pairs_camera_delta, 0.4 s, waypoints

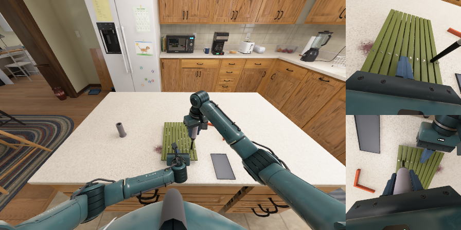R 109 97 602, 0 78 63, -92 24 -29, 34. L 26 212 667, 0 -8 100, 100 0 0, 0. Base. Head 0 39. Camera 634, 0 -78 -63

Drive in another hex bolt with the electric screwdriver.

R: position x=+1 y=+4 z=+3 rotation rx=-0.4 ry=-14.0 rz=-11.3 grip=-33 | L: position x=-1 y=+5 z=+3 rotation rx=-1.1 ry=-0.3 rz=-0.1 | head pan=-0.1 tilt=+0.0
